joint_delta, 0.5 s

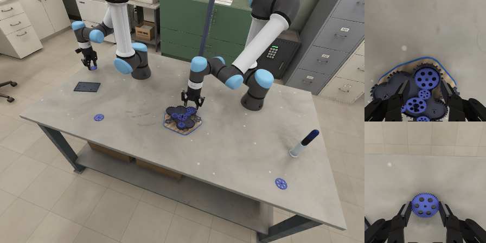R joints -95 -1 143 141 89 -7, 163 -764 38, 1 1 -100, -100 -3 -1, 55. L joints 37 6 129 137 90 -146, 325 53 73, 2 -1 -100, 6 100 -1, 61. Camera 1088 195 796, -65 -16 -75, -32 95 7

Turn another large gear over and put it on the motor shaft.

R577448416242476479493 L566470530632559617501
